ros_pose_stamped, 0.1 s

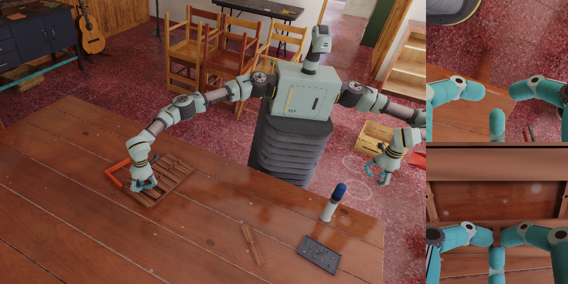R 453 -675 34, 0 0 -100, 87 49 0, 8, tips 0 -13 133, 11 6 133, -9 5 132. L 345 330 140, -3 2 -100, -50 87 3, 29, tips 0 23 133, 19 -12 133, -19 -11 133. Base. Camera 1251 -383 997, -77 -1 -64, -8 99 8
right_pose: {position: {x: 0.4527, y: -0.6747, z: 0.0340}, orientation: {x: 0.505, y: 0.863, z: 0.000, w: 0.000}}
right_gripper: {position: 0.0076}
right_thumb: {thumb_x: 0.0000, thumb_y: -0.0127, thumb_z: 0.1325}
right_index: {index_x: 0.0106, index_y: 0.0059, index_z: 0.1327}
right_middle: {middle_x: -0.0094, middle_y: 0.0049, middle_z: 0.1323}
left_pose: {position: {x: 0.3451, y: 0.3302, z: 0.1402}, orientation: {x: 0.258, y: -0.966, z: -0.014, w: 0.014}}
left_gripper: {position: 0.0292}
left_thumb: {thumb_x: 0.0000, thumb_y: 0.0228, thumb_z: 0.1328}
left_index: {index_x: 0.0195, index_y: -0.0117, index_z: 0.1331}
left_middle: {middle_x: -0.0193, middle_y: -0.0111, middle_z: 0.1327}
base: {forward: 0.0000, left: 0.0000, turn_left: 0.000}

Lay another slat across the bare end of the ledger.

right_pose: {position: {x: 0.4519, y: -0.6746, z: 0.0341}, orientation: {x: 0.505, y: 0.863, z: 0.000, w: 0.000}}
right_gripper: {position: 0.0038}
right_thumb: {thumb_x: 0.0000, thumb_y: -0.0098, thumb_z: 0.1306}
right_index: {index_x: 0.0091, index_y: 0.0033, index_z: 0.1314}
right_middle: {middle_x: -0.0085, middle_y: 0.0052, middle_z: 0.1317}
left_pose: {position: {x: 0.3450, y: 0.3303, z: 0.1401}, orientation: {x: 0.258, y: -0.966, z: -0.014, w: 0.014}}
left_gripper: {position: 0.0290}
left_thumb: {thumb_x: 0.0000, thumb_y: 0.0229, thumb_z: 0.1329}
left_index: {index_x: 0.0195, index_y: -0.0118, index_z: 0.1330}
left_middle: {middle_x: -0.0194, middle_y: -0.0111, middle_z: 0.1326}
